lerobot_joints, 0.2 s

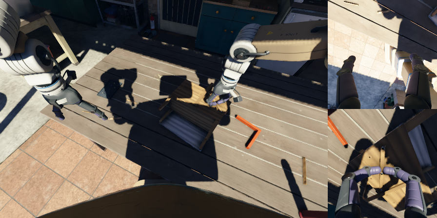R joints 99 17 -125 71 -61 17 40, 471 -242 148, 0 0 -100, -29 96 0, 3, tips 0 -11 130, 0 9 130. L joints 124 39 -125 123 -66 14 -101, 338 282 253, 1 0 -100, 0 -100 0, 126, tips 0 75 146, 0 -74 147. Torso joints 558. Base. Head 0 55. Camera 91 1 657, 57 0 -82, 0 -100 0
{"right_j1.pos": 98.8, "right_j2.pos": 16.7, "right_j3.pos": -125.5, "right_j4.pos": 71.2, "right_j5.pos": -60.8, "right_j6.pos": 17.5, "right_j7.pos": 39.6, "right_grip.pos": 3, "right_thumb_x.pos": 0.0, "right_thumb_y.pos": -10.8, "right_thumb_z.pos": 129.8, "right_index_x.pos": 0.0, "right_index_y.pos": 9.1, "right_index_z.pos": 130.0, "left_j1.pos": 123.7, "left_j2.pos": 38.9, "left_j3.pos": -125.1, "left_j4.pos": 122.6, "left_j5.pos": -65.7, "left_j6.pos": 14.1, "left_j7.pos": -101.0, "left_grip.pos": 100, "left_thumb_x.pos": 0.0, "left_thumb_y.pos": 74.6, "left_thumb_z.pos": 146.0, "left_index_x.pos": 0.0, "left_index_y.pos": -74.1, "left_index_z.pos": 146.5, "t1.pos": 558.4, "forward.pos": 0.0, "left.pos": 0.0, "turn_left.pos": 0.0, "pan.pos": 0.0, "tilt.pos": 55.0}

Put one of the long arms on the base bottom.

{"right_j1.pos": 98.8, "right_j2.pos": 16.4, "right_j3.pos": -125.5, "right_j4.pos": 70.6, "right_j5.pos": -60.8, "right_j6.pos": 17.8, "right_j7.pos": 39.3, "right_grip.pos": 0, "right_thumb_x.pos": 0.0, "right_thumb_y.pos": -8.6, "right_thumb_z.pos": 128.2, "right_index_x.pos": 0.0, "right_index_y.pos": 5.0, "right_index_z.pos": 127.3, "left_j1.pos": 123.7, "left_j2.pos": 38.9, "left_j3.pos": -125.0, "left_j4.pos": 122.6, "left_j5.pos": -65.7, "left_j6.pos": 14.1, "left_j7.pos": -101.0, "left_grip.pos": 100, "left_thumb_x.pos": 0.0, "left_thumb_y.pos": 74.6, "left_thumb_z.pos": 146.0, "left_index_x.pos": 0.0, "left_index_y.pos": -74.1, "left_index_z.pos": 146.5, "t1.pos": 558.4, "forward.pos": 0.0, "left.pos": 0.0, "turn_left.pos": 0.0, "pan.pos": 0.0, "tilt.pos": 54.9}
